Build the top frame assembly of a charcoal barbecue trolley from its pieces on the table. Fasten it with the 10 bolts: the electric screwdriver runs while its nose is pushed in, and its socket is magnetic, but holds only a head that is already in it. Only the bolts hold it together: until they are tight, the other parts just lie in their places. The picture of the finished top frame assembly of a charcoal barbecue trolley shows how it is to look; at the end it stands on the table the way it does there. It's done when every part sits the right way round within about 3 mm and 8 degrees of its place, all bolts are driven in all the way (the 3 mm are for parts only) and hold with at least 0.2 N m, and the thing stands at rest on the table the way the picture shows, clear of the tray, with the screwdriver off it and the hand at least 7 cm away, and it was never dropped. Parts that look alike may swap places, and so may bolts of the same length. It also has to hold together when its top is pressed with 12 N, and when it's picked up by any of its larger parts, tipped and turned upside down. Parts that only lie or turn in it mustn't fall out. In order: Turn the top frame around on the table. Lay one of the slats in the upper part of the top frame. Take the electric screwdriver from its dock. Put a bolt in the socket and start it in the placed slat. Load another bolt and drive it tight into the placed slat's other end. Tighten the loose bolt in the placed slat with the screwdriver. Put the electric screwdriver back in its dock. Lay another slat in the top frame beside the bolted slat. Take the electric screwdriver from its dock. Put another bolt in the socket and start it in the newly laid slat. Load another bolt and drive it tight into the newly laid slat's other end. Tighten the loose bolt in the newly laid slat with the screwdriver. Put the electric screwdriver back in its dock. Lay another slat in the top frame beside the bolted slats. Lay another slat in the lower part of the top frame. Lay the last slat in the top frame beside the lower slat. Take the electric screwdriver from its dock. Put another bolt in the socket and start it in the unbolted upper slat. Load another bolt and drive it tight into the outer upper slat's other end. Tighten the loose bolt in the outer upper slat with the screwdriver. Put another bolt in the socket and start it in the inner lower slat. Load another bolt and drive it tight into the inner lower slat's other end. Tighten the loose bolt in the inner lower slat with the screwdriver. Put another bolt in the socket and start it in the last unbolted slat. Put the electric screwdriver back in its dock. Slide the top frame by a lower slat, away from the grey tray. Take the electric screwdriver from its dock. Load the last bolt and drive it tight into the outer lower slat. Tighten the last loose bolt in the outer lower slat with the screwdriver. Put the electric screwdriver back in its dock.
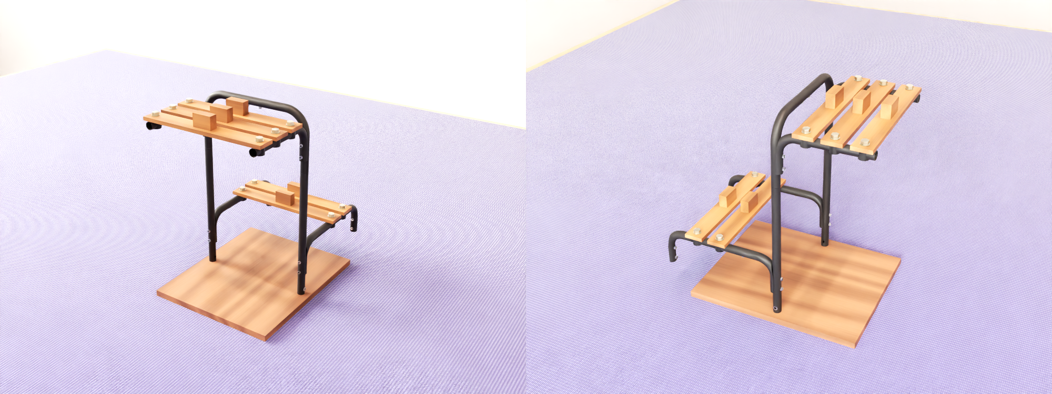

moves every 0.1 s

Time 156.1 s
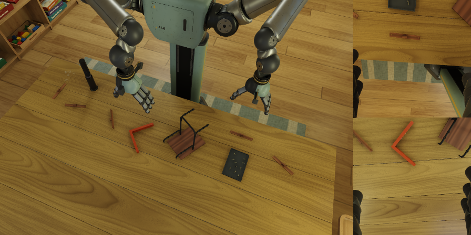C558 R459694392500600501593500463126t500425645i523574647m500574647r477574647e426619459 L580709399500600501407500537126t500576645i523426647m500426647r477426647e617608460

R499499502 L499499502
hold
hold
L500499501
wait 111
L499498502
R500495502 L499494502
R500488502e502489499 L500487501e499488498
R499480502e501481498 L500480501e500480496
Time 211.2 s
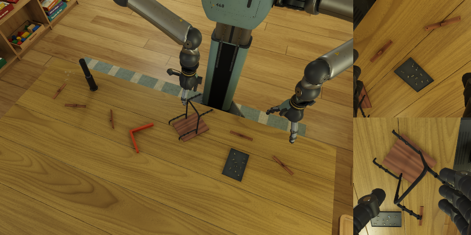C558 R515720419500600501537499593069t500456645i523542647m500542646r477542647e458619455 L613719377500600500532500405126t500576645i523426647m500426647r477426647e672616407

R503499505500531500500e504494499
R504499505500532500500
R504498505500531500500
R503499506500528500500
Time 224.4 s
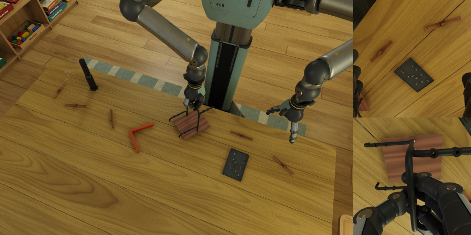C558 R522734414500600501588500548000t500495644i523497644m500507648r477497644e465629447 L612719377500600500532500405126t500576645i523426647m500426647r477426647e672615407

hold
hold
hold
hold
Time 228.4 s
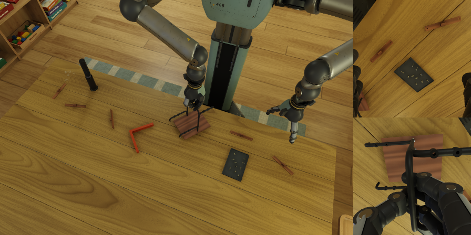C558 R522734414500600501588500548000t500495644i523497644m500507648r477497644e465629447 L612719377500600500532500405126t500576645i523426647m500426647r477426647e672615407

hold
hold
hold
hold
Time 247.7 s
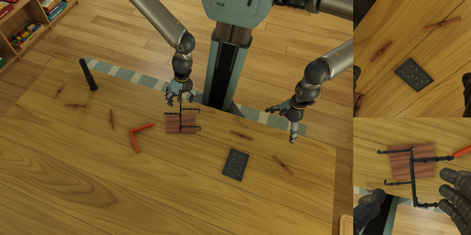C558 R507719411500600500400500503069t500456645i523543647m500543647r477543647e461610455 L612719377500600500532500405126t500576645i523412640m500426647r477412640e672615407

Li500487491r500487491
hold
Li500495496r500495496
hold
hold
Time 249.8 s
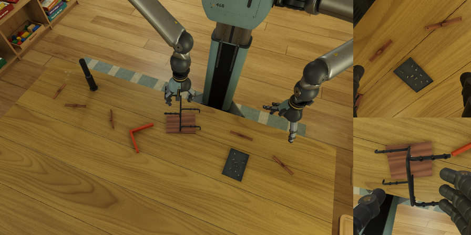C558 R505719412500600500400500505069t500456645i523543647m500543647r477543647e458610457 L612720378500600500534500406122t500572646i523401632m500433649r477401632e672617407

R469496518500509500500 L491514510498492501500t500485504i500506504m500523504r500506504e498514495
R462497522500511500500 L490519513498490501500t500481503i500504503m500528501r500504503e498521494
R458498524500511500500 L489520513498489501500t500489501i500504503m500514500r500504503
R457499524500512500500 L488522512498489502500t500487500m500515498
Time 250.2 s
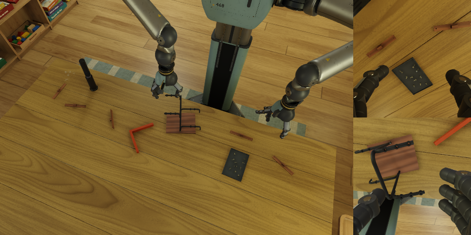C558 R489718420500600500402500520069t500456645i523543647m500543647r477543647e447610469 L608728382499600497547498412073t500554651i523411640m500463652r477411640e671623405

R457499523500512500500 L488522512498490502500t500492498i500502501m500505497r500502501
R458499522500512500500e475511536 L489522512498489502500t500487496i500501500m500511494r500501500
R457498522500513500500 L489522512498489502500t500483493i500502501m500512492r500502501e491515493
R458498523500513501500 L489522512498489502500t500506496i500488491m500480498r500488491
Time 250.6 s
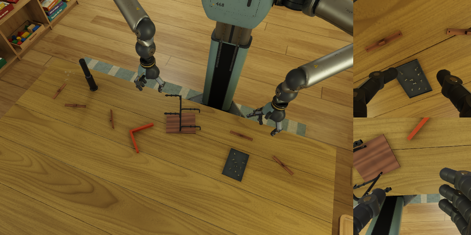C558 R471718430501600500408501538069t500456645i523543647m500543647r477543647e436614486 L602738387497600494561497421045t500539647i523413641m500476646r477413641e667629402

R458497524500512501500 L489522512499489502500t500509497i500484488m500480500r500484488
R458497525500512500500 L488522512498489502500t500508499i500489492r500489492
R457498525500512500500 L489523512498489502500t500499496i500493494m500497496r500493494
R458498524501512501500 L488521512498490503500t500495494m500503494
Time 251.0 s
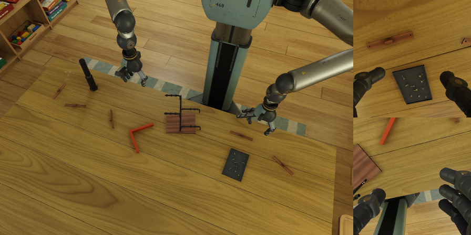C558 R452717440500600500416501554069t500456645i523543647m500543647r477543647e429618504 L597748392496599491574497432070t500545644i523399631m500458646r477399631e662636399

R459498524501512501500e495506530 L489521511498489503500t500495493m500504493
R460498522500513500500 L490522511499489503500t500496493m500504493
R459497522500513500500 L491522512499489503500t500494491m500505491
R458497522500512501500 L490521512499489503500t500492491e486515496
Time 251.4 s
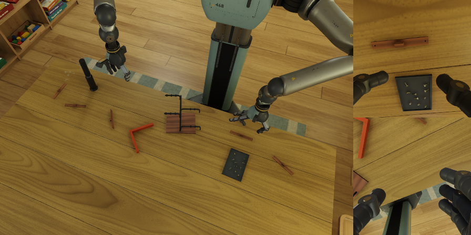C558 R434716449501600500428501569069t500456645i523543647m500543647r477543647e427622518 L592758396493599488584499445056t500538636i523399631m500465636r477399631e658643397

R457498523500512501500 L490521512498490502500t500492493m500505494
R457498523500512501500 L492519510498491502500t500494496m500505497
R458498524501512500500 L494516509499492503500t500495499m500505499
R459497525501513500500 L496511506500494502500t500496501m500505500
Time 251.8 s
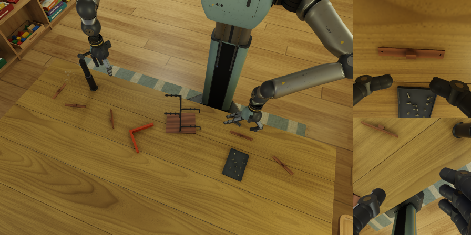C558 R415716459501600500442500581069t500456645i523543647m500543647r477543647e427626528 L588767401492599485591501458041t500529628i523399631m500471631r477399631e653650396

R460498525500513501500 L498506504500497501500t500497501m500505500
R459498525500512501500e501502508 L499502502i500497497m500504500r500497497
R458497524500512501500
R458496523500512501500
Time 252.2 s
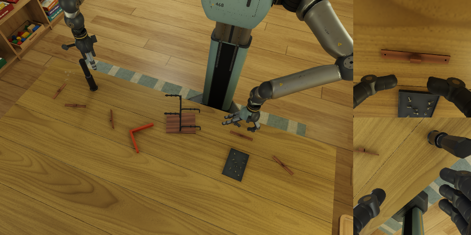C558 R399716468501600500456501590069t500456645i523543647m500543647r477543647e427628533 L587768401492599485592501460034t500526629i523399631m500475631r477399631e652652396

R460497523501512501500
R465497520501511501500 L502500500
R472497515500509501500
R481498511500506501500
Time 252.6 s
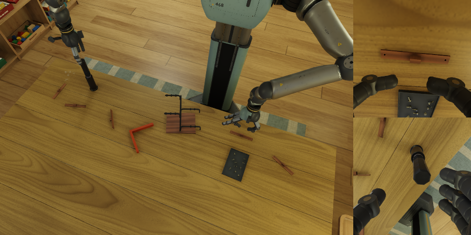C558 R380715478501600500473500596069t500456645i523543647m500543647r477543647e427628531 L587768401492599485592501460033t500526629i523399631m500476631r477399631e652652396

R489498507500503501500
R496498504
hold
hold
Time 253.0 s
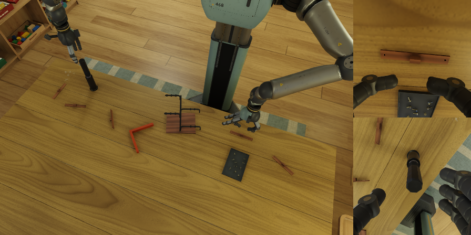C558 R377715479500600500476500597069t500456645i523543647m500543647r477543647e427628530 L587768401492599485592501460033t500526629i523399631m500476631r477399631e652652396

hold
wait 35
L501500501
L501502500
L501506499t500499500i500498498m500501500r500498498
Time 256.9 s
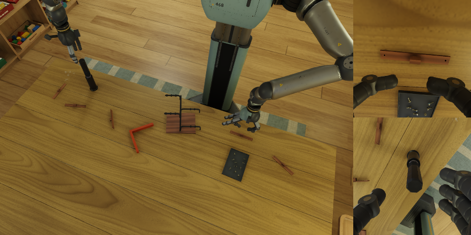C558 R377715479500600500476500597069t500456645i523543647m500543647r477543647e427628530 L587769401492599485592501460033t500526629i523399631m500476631r477399631e652652396

L501510498t500500499m500503499
L501514497500501500500t500498499i500501501m500506498r500501501
L500517496t500496499i500504503m500509497r500504503
L500517497499501501500t500497500i500507505m500505499r500507505
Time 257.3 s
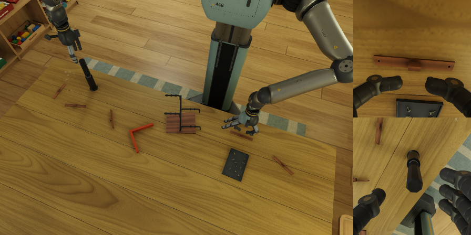C558 R377715479500600500476500597069t500456645i523543647m500543647r477543647e427628530 L587776400492599485591501459023t500524628i523403634m500483628r477403634e650655396

L500516498499501501500t500500501i500496496m500496502r500496496
L500515499t500501501
L500512499
L501509501
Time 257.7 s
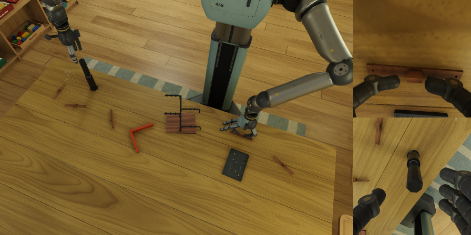C558 R377715479500600500476500597069t500456645i523543647m500543647r477543647e427628530 L587782399492598485591501459028t500524629i523398630m500478631r477399630e649659397

L501505501
L501502500
hold
hold
hold
L501500501
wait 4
Lt500499500
hold
hold
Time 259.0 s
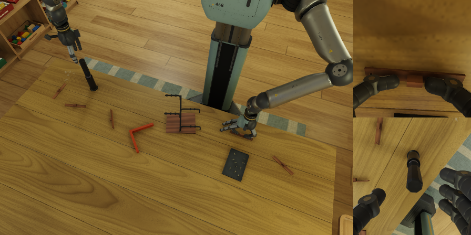C558 R377715479500600500476500597069t500456645i523543647m500543647r477543647e427628530 L586783399491598485591502459029t500524629i523398629m500478631r477398629e648660397

hold
hold
Lt500501500
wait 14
L502500500
L503500500
Lt500499499m500502499
Lt500497499i500503503m500505498r500503503
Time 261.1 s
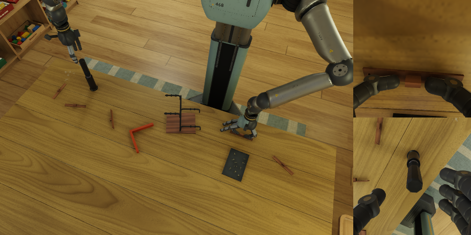C558 R377715479500600500476500597069t500456645i523543647m500543647r477543647e427628530 L587783399491598485591502459027t500524628i523398629m500479630r477398629e649660397

Lt500496499i500505505m500507498r500505504
Lt500496499i500506505m500506498r500506505
Lt500497499i500506505r500506505
Lt500496499i500506505m500504499r500506505
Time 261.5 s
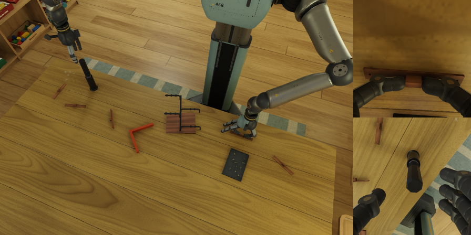C558 R377715479500600500476500597069t500456645i523543647m500543647r477543647e427628530 L587783399491598485591502459017t500520628i523402633m500485628r477404635e649660397

Li500506505m500502500r500507505
Lt500497499i500506505m500503499r500507504
Lt500496499i500508505m500504499r500507504
Li500507505m500505499r500507504
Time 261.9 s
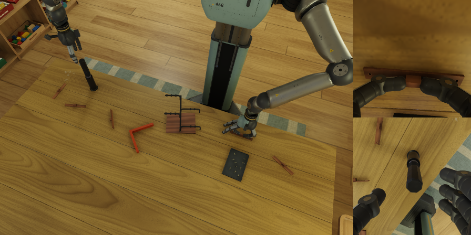C558 R377715479500600500476500597069t500456645i523543647m500543647r477543647e427628530 L587783399491598485591502459014t500518628i523405635m500486629r477413640e649660397

Lr500507504
Lt500496499i500507505m500505498r500507504
Lm500506498
hold
Lt500496499
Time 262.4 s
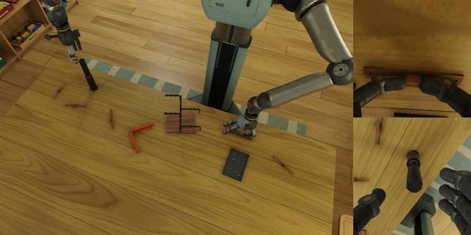C558 R377715479500600500476500597069t500456645i523543647m500543647r477543647e427628530 L587783399490598485591503459013t500517628i523406636m500486629r477418643e649660397

Le525532522
Lm500506497
Li500506504
hold
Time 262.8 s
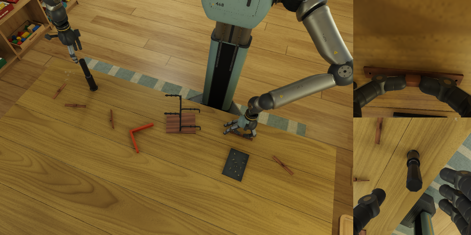C558 R377714479500600500476500597069t500456645i523543647m500543647r477543647e427627530 L587783399490598485591503459013t500517628i523407637m500486630r477419644e656668403

hold
hold
hold
hold
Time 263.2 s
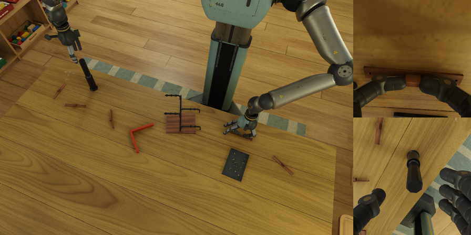C558 R377715479500600500476500597069t500456645i523543647m500543647r477543647e427627530 L587783399490598485591503459013t500517628i523407637m500486630r477419644e657668403

hold
L502501500
L502498500
L500492500
L495485501500502499500
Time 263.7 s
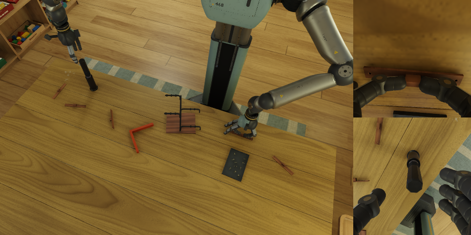C558 R377715479500600500476500597069t500456645i523543647m500543647r477543647e427627530 L587781399491598485591502459013t500517628i523411640m500486630r477420645e657667403

L489478503500505499500i500504502
L481474506500508499500r500501500
L473472508500511499500i500503501
L467471509501513499500i500504502r500501500
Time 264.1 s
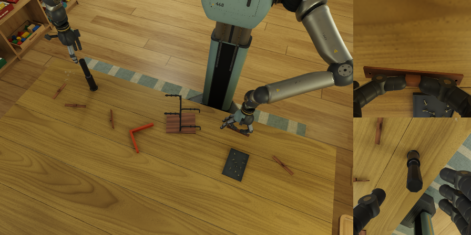C558 R377714479500600500476500597069t500456645i523543647m500543647r477543647e427627530 L579771401490599486586501449013t500517628i523415642m500486630r477422645e651664399

L463471510501515499500i500505502e464489485
L463472509500515499500i500505502
L462472509500515499500i500504502
L462471509501515499500
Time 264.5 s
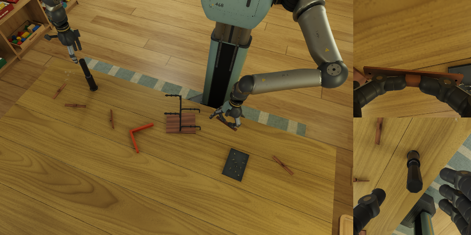C558 R377715479500600500476500597069t500456645i523543647m500543647r477543647e427628530 L562759405489599489572501431013t500517628i523421644m500486629r477422645e636659394

L462470510501515500500
L463470511500515500500
L463471511500515500500e460478495
L461470510500515500500e457468496
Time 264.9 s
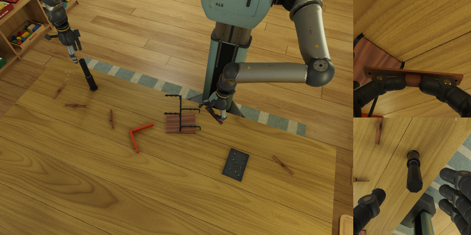C558 R377714479500600500476500597069t500456645i523543647m500543647r477543647e427628531 L545746409487599493554501416013t500517628i523422645m500486629r477422645e620652391

L461470510500515500500
L462472510501515500500
L461474510501516501500
L460478510500517501500e463484507
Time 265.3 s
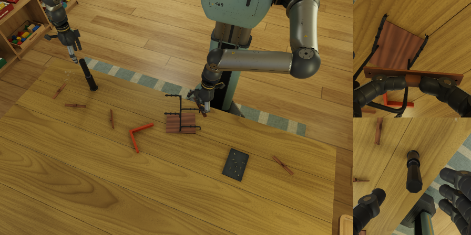C558 R377715479500600500476500597069t500456645i523543647m500543647r477543647e427627531 L528734413485599496533502406013t500517628i523422645m500486629r477422645e604643392

Re500498496 L458483511499517501500
L457486511499517501500
L459490511500517502500
L466499509500514502500
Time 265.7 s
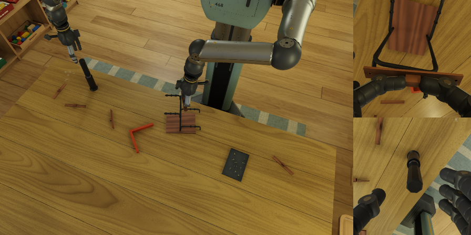C558 R377715479500600500476500597069t500456645i523543647m500543647r477543647e427627531 L509728417484599500508501400013t500517628i523422645m500486629r477422645e588638397

L475505507500510502500
L486510504500506501500
L494512502499503501500
L499510501
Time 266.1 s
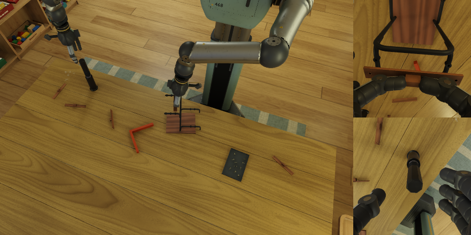C558 R377715479500600500476500597069t500456645i523543647m500543647r477543647e427627531 L501732419483598501497501400013t500517628i523422645m500486629r477422645e581640400

L500506501m500507496
L501502500500500500500
hold
hold
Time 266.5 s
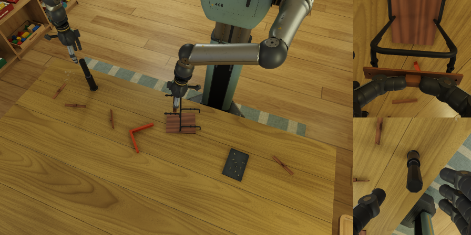C558 R377715479500600500476500597069t500456645i523543647m500543647r477543647e427627531 L501734419483598501497501400013t500517628i523422645m500486629r477422645e581641400

hold
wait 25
L502500501
L502502501
L502504501
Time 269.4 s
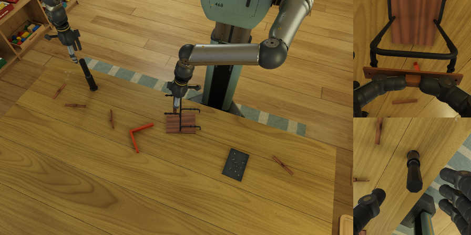C558 R377715479500600500476500597069t500456645i523543647m500543647r477543647e427627531 L501735419483598501497501400013t500517628i523422645m500486629r477422645e581641400

L503506501
L503507501
L502506501
L501503501
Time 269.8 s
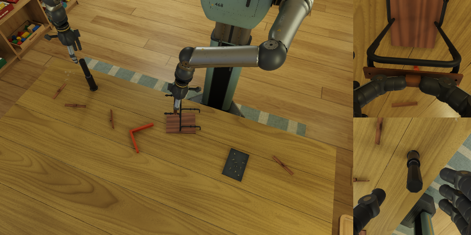C558 R377715479500600500476500597069t500456645i523543647m500543647r477543647e427627531 L501738419483598501497501400013t500517628i523422645m500486629r477422645e581643400

L501501501
L501500501
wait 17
Lm500506497
hold
hold
Lt500497499m500505498
Lt500499500m500501500
Lt500501500m500499500
hold
Lt500501500
Lt500501500m500499500
Lt500504500m500497500
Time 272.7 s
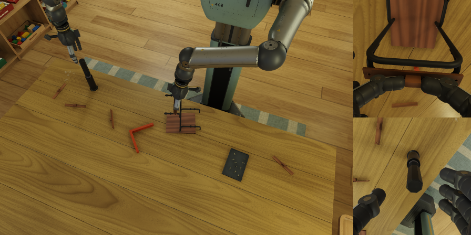C558 R377715479500600500476500597069t500456645i523543647m500543647r477543647e427627531 L501738419483598501497501400017t500519629i523422645m500484629r477422645e581643400

Lt500506500i500491495m500494500r500491495
Lt500505500i500486492m500495501r500484491
Lt500502500i500484491r500483490
Li500485490r500485490
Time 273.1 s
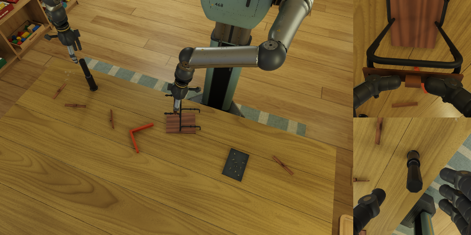C558 R377715479500600500476500597069t500456645i523543647m500543647r477543647e427627531 L501738419483598501497501400026t500523628i523406637m500479630r477406636e581643400

Li500490492r500490493
Li500494495r500494495
Li500496496
Lr500498498
Li500496497
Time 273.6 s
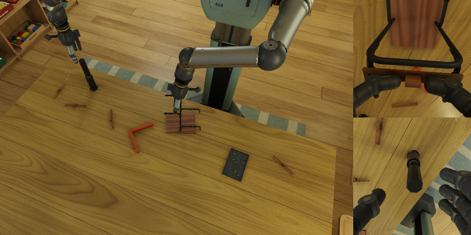C558 R377715479500600500476500597069t500456645i523543647m500543647r477543647e427627531 L501738419483598501497501400027t500523629i523401632m500479630r477400632e581643400

Li500498498
Li500497497
Lr500497497
hold
hold
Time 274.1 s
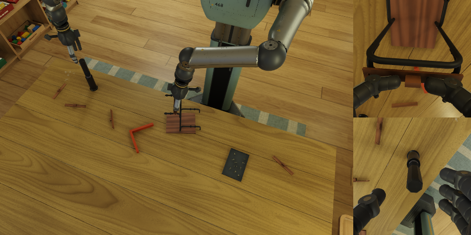C558 R377715479500600500476500597069t500456645i523543647m500543647r477543647e427627531 L501738419483598501497501400027t500523629i523397629m500479630r477400631e581643400

hold
Lr500496497
hold
Lr500498498
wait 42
Rt500499500
Rt500495501i500509501m500505500r500509501
